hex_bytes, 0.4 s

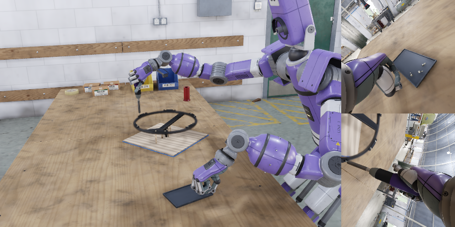R -228 374 1604, -89 40 19, -19 6 -98, 0, tips 66 95 79, 21 38 84, 5 30 69, -11 25 53. L 91 622 968, 0 100 -1, 99 1 14, 0, tips 18 -41 106, 20 -50 107, 7 -45 63, -10 -43 56. Base. Camera 646, -1 32 95, 100 4 0

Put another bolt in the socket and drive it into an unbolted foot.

8327FB8158027F2801FFF800800800800800800800800800800800800800800800800800800FFF800800800800800800800800800800800800800800800
